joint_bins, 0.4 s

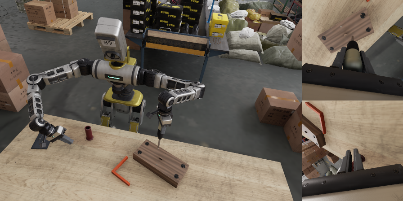R joints 81 50 -99 85 -52 66 9, 447 -162 109, -20 63 -75, 12 -74 -66, 7. L joints 109 76 -88 112 -78 107 -26, 367 351 290, 0 -1 -100, -90 -44 0, 36. Torso joints 386. Base. Camera 1074 384 1077, -75 -11 -65, -20 98 7

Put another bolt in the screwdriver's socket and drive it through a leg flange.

148 143 101 138 110 124 224 20 116 155 123 128 113 118 98 59 130 128 128 128
